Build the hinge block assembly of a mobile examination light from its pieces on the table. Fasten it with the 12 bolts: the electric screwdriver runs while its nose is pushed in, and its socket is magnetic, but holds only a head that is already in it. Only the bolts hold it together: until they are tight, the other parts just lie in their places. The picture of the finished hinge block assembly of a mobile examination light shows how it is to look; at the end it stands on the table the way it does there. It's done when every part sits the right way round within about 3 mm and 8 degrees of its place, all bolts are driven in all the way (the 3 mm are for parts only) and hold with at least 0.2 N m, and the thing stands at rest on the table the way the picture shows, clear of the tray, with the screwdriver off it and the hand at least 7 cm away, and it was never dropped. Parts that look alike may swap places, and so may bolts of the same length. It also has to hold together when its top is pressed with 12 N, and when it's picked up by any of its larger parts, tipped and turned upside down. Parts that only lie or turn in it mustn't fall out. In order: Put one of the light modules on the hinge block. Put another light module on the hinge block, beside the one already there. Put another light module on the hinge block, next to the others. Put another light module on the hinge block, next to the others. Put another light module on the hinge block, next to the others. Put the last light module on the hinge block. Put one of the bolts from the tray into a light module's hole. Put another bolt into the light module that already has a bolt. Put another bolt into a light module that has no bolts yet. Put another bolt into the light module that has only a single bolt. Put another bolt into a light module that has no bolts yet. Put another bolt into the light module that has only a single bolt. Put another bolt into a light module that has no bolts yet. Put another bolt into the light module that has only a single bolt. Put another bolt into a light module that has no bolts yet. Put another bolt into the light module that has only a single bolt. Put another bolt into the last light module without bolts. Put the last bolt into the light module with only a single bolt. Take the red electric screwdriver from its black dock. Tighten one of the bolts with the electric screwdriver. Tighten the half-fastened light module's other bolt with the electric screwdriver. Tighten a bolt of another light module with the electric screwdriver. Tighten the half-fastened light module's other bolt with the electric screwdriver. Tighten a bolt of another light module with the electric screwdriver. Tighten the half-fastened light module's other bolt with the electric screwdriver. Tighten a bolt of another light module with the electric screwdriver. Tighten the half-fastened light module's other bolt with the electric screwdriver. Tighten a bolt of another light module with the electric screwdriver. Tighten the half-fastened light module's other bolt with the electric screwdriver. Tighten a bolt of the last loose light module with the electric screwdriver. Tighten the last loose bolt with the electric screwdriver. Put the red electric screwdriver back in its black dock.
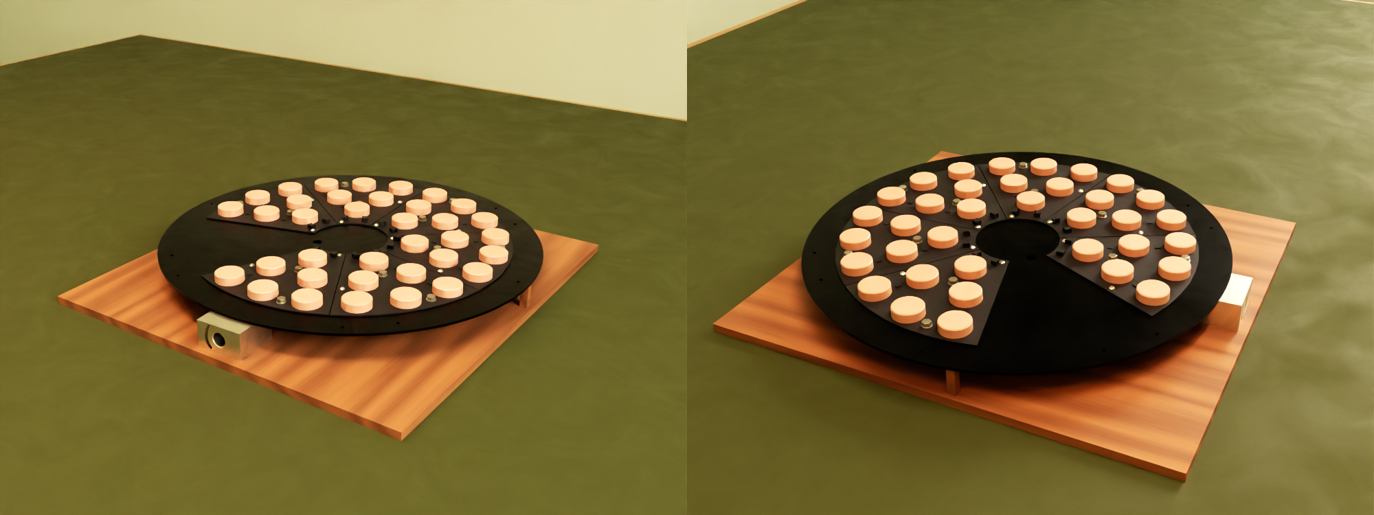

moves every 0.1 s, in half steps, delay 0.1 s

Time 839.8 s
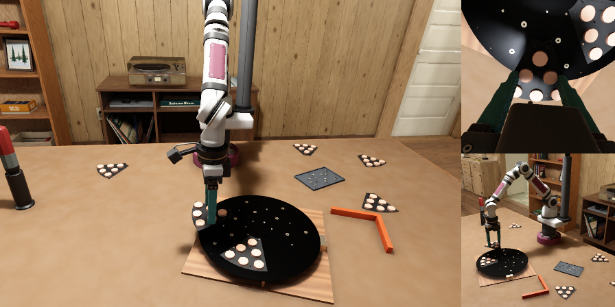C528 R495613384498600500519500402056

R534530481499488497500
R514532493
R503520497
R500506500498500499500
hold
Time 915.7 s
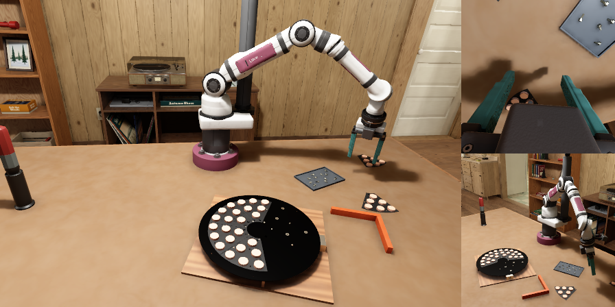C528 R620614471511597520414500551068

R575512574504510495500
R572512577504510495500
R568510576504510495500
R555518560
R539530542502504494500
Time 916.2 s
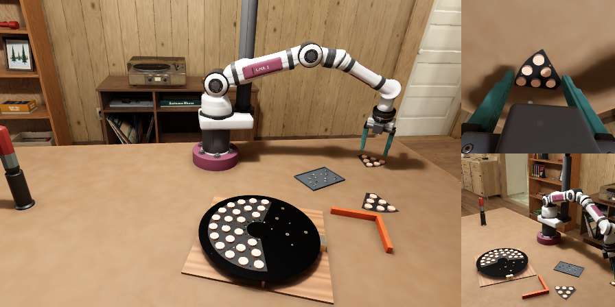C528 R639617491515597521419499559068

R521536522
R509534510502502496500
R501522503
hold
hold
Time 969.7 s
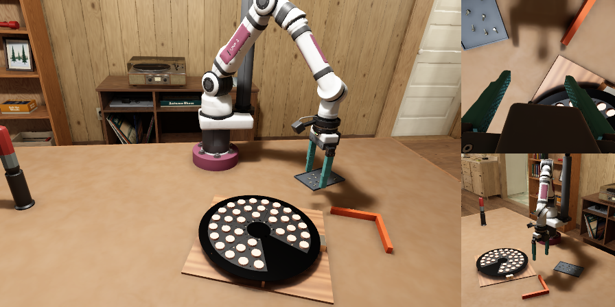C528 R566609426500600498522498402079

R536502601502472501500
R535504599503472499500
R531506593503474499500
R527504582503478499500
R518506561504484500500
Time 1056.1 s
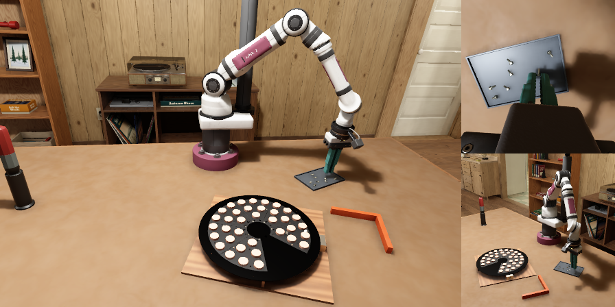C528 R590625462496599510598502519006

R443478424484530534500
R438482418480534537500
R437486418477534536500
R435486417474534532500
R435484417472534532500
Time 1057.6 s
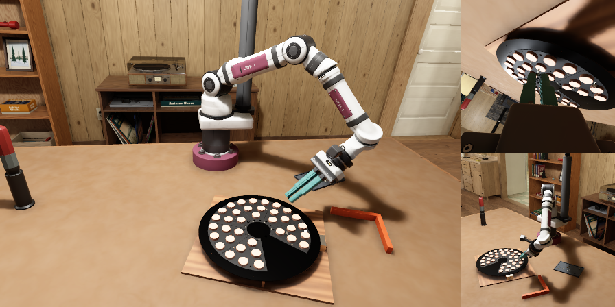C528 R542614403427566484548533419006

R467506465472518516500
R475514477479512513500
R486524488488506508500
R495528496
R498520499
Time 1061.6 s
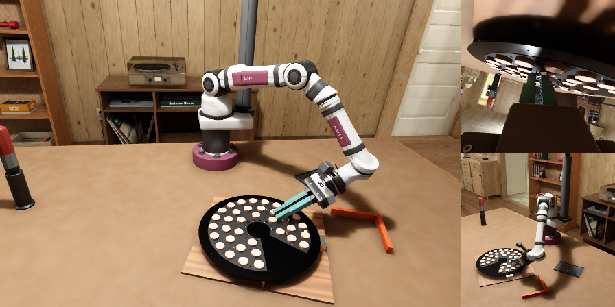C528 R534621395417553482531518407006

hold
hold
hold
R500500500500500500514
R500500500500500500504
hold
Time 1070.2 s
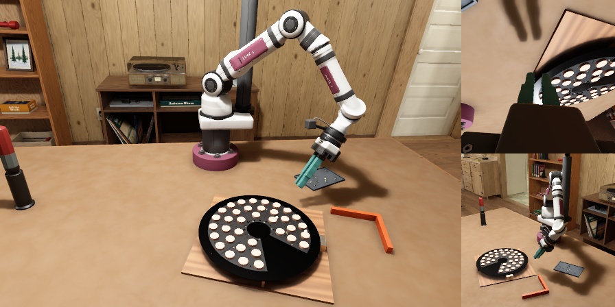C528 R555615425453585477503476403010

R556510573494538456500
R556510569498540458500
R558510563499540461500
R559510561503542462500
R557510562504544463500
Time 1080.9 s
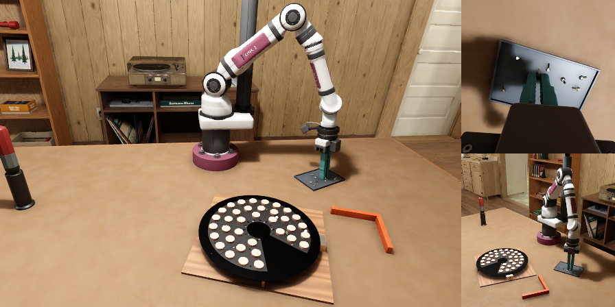C528 R585629459508599491426500433006

R471464471500482522500
R454472455498474532500
R439478443496468537500
R433482436498466542500
R434486434499466545500
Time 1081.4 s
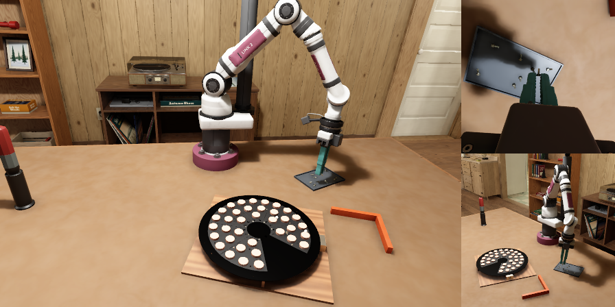C528 R575621450490599490440486421006

R435486432501468546500
R433486431504470547500
R435486432508474549500
R437488433512476550500
R439490432516480550500
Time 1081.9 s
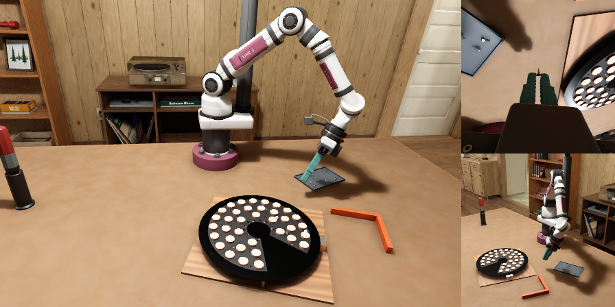C528 R558616432454588487474472408006

R440490430519486549500
R446490432522492546500
R453492435526498543500
R463502448524502536500
R472512463520502525500
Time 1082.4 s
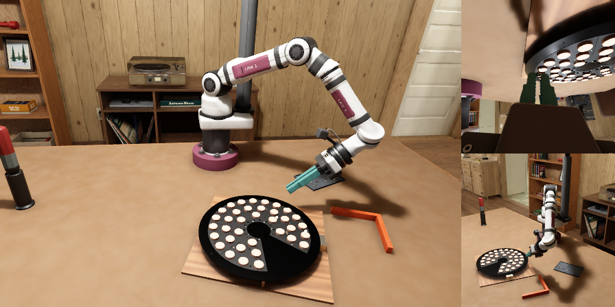C528 R543613414423564496493486401006

R483520478511502515500
R491528490
R497524497
R500512500500498500500
hold
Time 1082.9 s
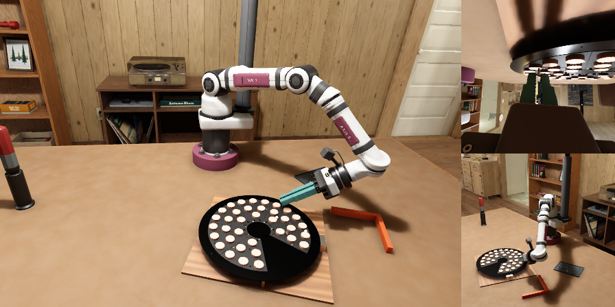C528 R538618408415553503492494400006

hold
hold
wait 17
R501502498
R501504498
R501506498
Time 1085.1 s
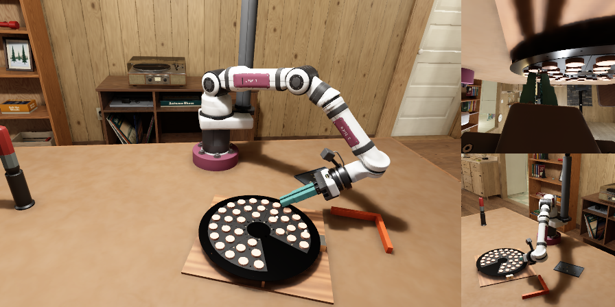C528 R539619408415553503493494400006

R500508500
R500508500
hold
R500504500
hold
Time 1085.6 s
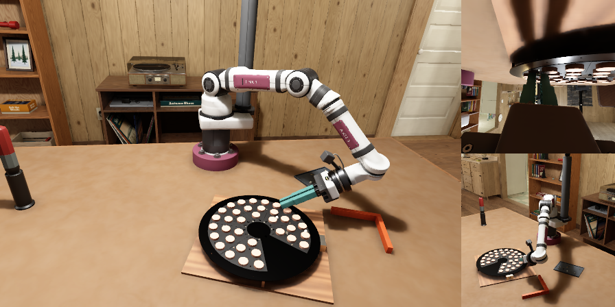C528 R539620408415553503493495400006

hold
hold
hold
hold
hold
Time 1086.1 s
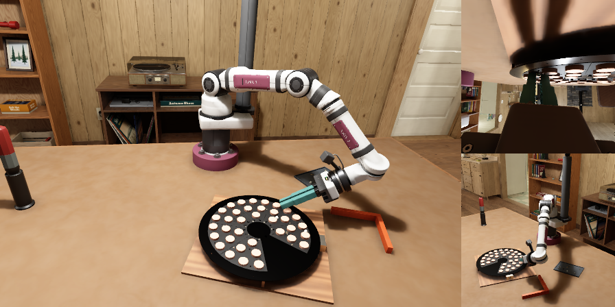C528 R539620408415553503493494400006

hold
hold
R500500500500500500514
R500500500500500500504
hold
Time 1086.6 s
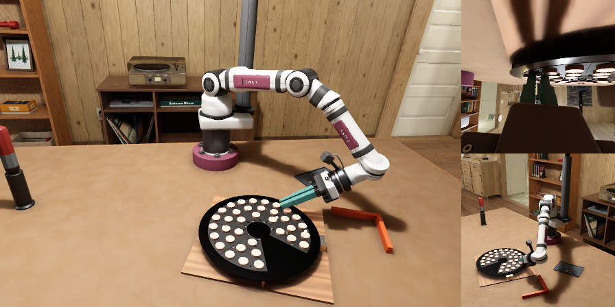C528 R539620408415553503493494400006

hold
hold
hold
hold
hold
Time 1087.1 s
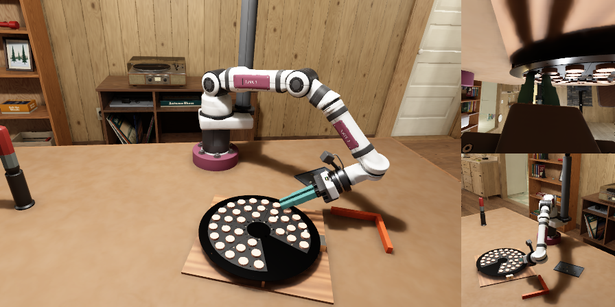C528 R539620408415553503493494400010

hold
hold
hold
hold
hold
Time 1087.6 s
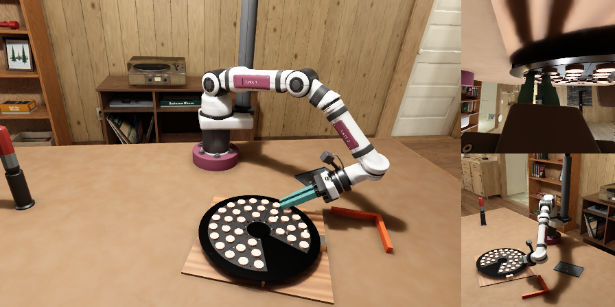C528 R539620408415553503493494400010

hold
hold
hold
hold
hold
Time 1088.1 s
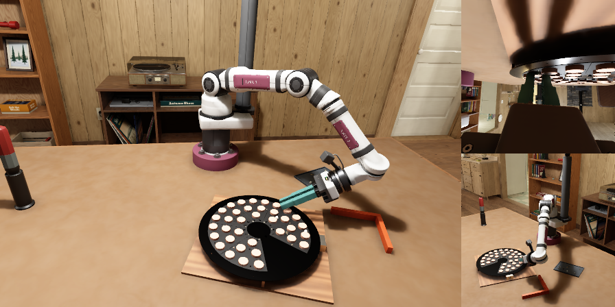C528 R539620408415553503493494400010

hold
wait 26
R500490500
R502470501498500499500
R508464512493498491500
R521474533485496479500
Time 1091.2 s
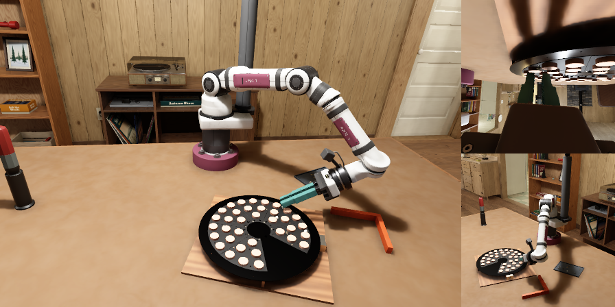C528 R539617408415553503493494400010

R533488551478498469500
R542498561475500461500
R547504565475506455500
R552506567479512452500
R557506567485518453500
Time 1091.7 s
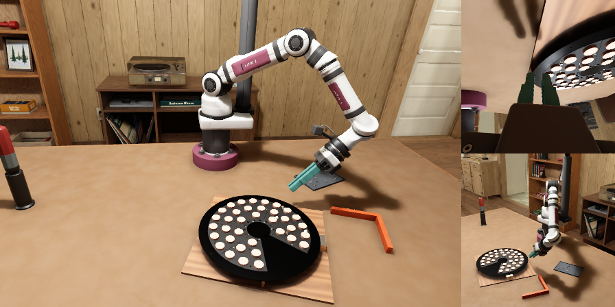C528 R548615421435575489490477403010

R561508566489522452500
R565510563491526453500
R566510560493528454500
R567510558495530455500
R565510557499532456500
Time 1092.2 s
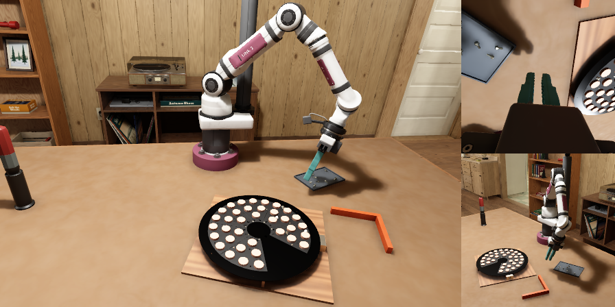C528 R564617438469594487461475412010

R563510556502532460500
R562510554503532460500
R553512546503528467500
R538520533502522475500
R522528520501514483500
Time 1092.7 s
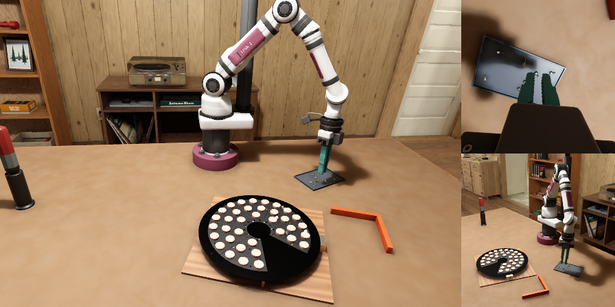C528 R581621453501600490432494427010

R510532508
R502528501
R500514500501500498500
hold
hold
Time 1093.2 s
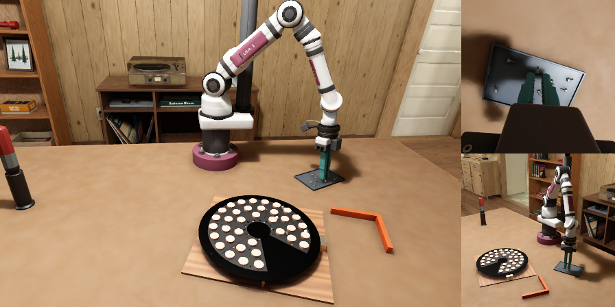C528 R583627456508599490427499432010

hold
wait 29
R500502500
R503506499
R503510499
R502510501
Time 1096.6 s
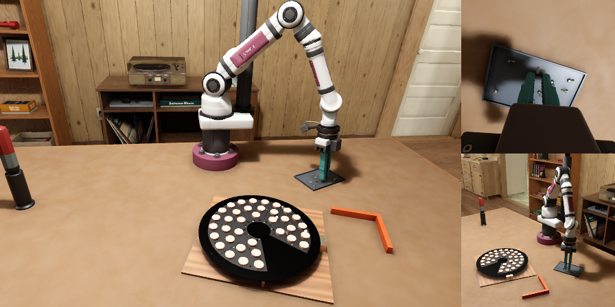C528 R584628456508599491427499432010

R502510501
R500510500
hold
hold
R500502500
hold
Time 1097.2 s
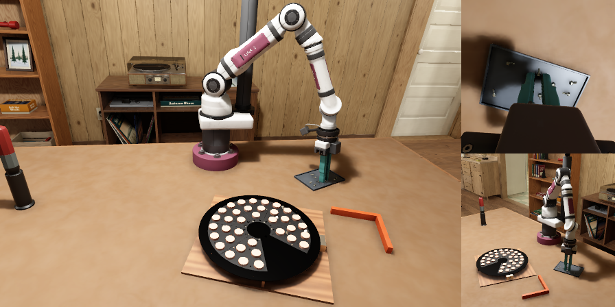C528 R584630456508599491427499432010

hold
hold
hold
hold
hold
hold
hold
hold
hold
hold
hold
R500502500500500500490
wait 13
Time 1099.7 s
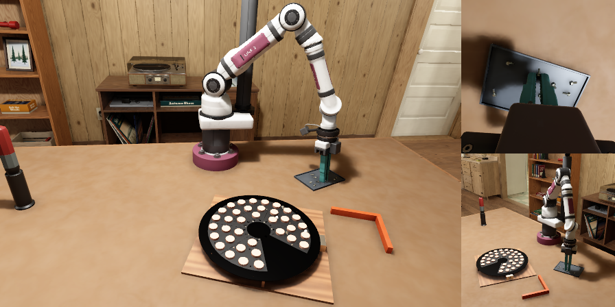C528 R584630456508599491427500432006

hold
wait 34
R500492500
R499474497
R489464489501494507500
R471464475501486518500
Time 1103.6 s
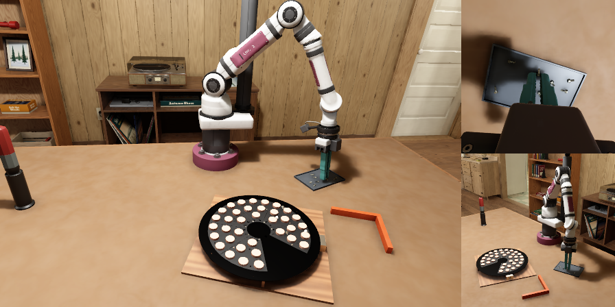C528 R583627455508599491427499431006

R452472459499480528500
R440480447497474538500
R432484439496470542500
R426486437495470543500
R425488436497472544500
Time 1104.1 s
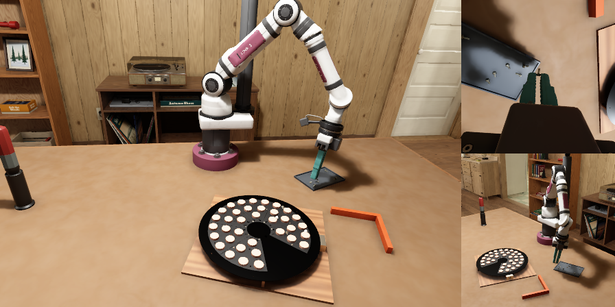C528 R569620442481598489448481417006

R423488434500472548500
R423486434502474548500
R423484434504476549500
R422486433505478550500
R421490435505480550500
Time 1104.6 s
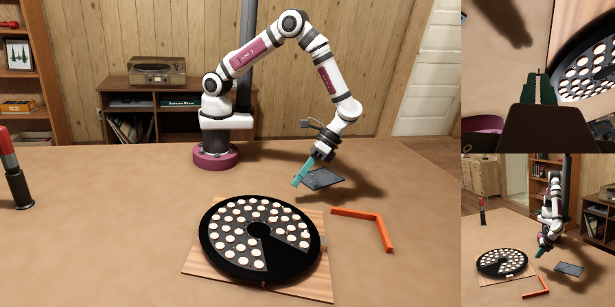C528 R548616424446582483481468407006

R421492439507484551500
R425494441510488550500
R430496445512490548500
R433496453511494546500
R444502464509496541500
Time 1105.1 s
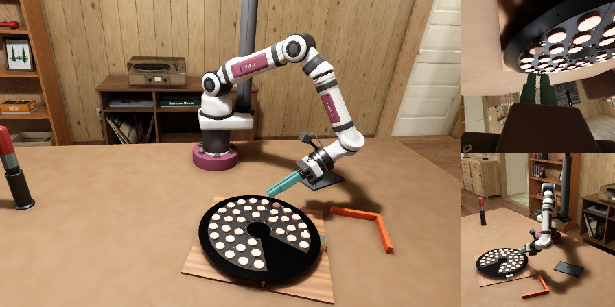C528 R528613408417554483504476403006

R459512472507496531500
R475520483503498519500
R489526491
R497522497499498502500
R500512500
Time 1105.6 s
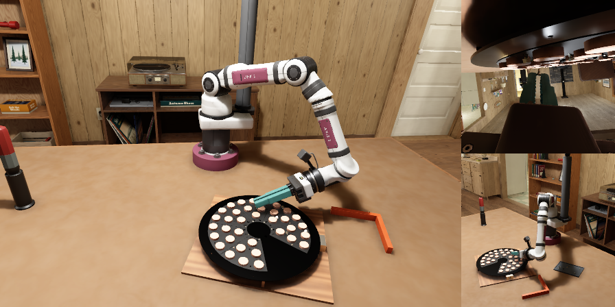C528 R520617403409537484510481402006

hold
hold
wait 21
R498502499
R496506498
R498506499
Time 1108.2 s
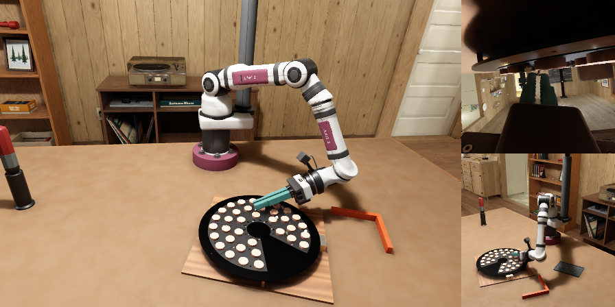C528 R520619403409537483510481402006

R500504500
R501504498
hold
R500502500
hold
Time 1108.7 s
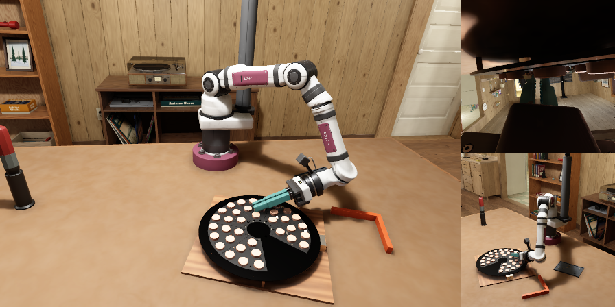C528 R520620403409537483510481402006

hold
hold
hold
hold
hold
